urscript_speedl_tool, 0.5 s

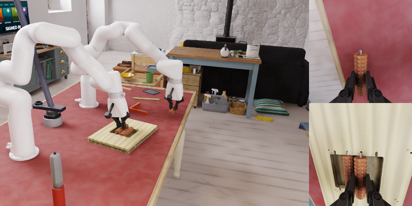R -151 653 1407, 17 98 -9, -88 19 44, 22. L 144 642 1675, 0 100 0, -93 0 38, 23. Camera 713, 1 35 94, 100 -4 0

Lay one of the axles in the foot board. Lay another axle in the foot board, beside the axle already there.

speedl(in_tool([-0.001, 0.003, 0.011, 0.00, 0.00, 0.00]), a=5) # right
rq_move(216) # right
speedl(in_tool([0.000, 0.000, 0.000, 0.00, 0.00, 0.00]), a=5) # left
rq_move(216) # left
